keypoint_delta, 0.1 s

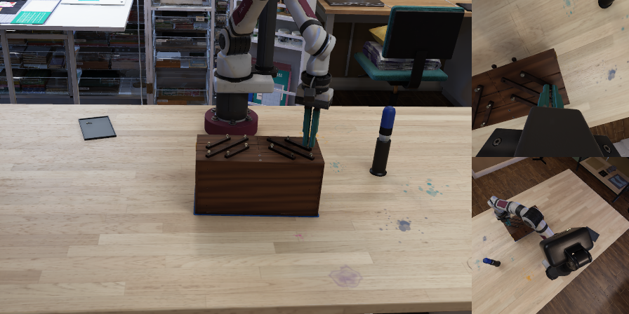R 206 630 1255, 0 100 0, 93 0 -37, 4. Camera 808, 2 48 88, 100 -4 0

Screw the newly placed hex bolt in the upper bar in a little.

R500502500509499506489499494
